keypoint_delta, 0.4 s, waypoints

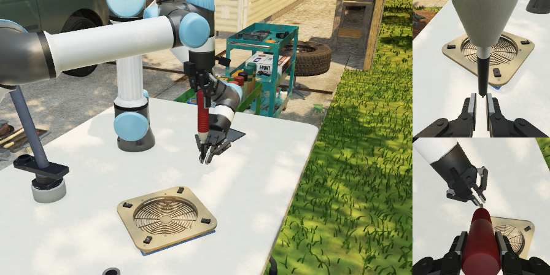R -5 420 1125, 3 100 3, 57 0 -82, 35. L 6 630 1146, -33 51 -80, -92 0 39, 12. Camera 732, 0 44 90, 100 -1 0

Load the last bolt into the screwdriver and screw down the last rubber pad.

R500491499506500493496500508 L511489530499510508508510504
